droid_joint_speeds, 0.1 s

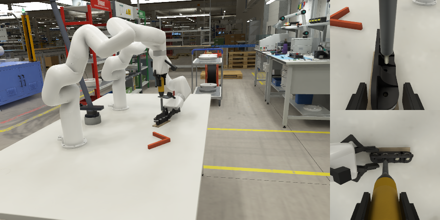R joints 161 -33 -100 98 -33 78 -90, 439 39 254, 0 0 -100, -39 -92 0, 35. L joints 37 44 -35 114 80 95 -158, 458 79 43, -36 -85 -39, -92 39 0, 44. Camera 764 -1432 507, -20 94 -27, 98 19 -4

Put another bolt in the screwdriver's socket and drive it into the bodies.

[0.00, 0.00, 0.00, 0.00, 0.00, 0.00, 0.00, 1.00, 0.00, 0.00, 0.00, 0.00, 0.00, 0.00, 0.00, 0.96]
